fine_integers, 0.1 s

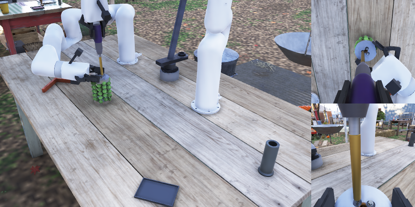R 403 7 129, -76 64 -12, 64 77 0, 76. L 387 11 316, 0 0 -100, 100 0 0, 34. Camera 860 1068 644, -50 -70 -51, -81 59 0
40259,716,12929,-5864,-16146,-5174,7574,38682,1128,31555,22236,22172,-18,3444

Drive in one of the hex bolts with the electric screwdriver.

40237,708,12944,-5858,-16154,-5175,5993,38739,1080,31440,22221,22169,-4,1816
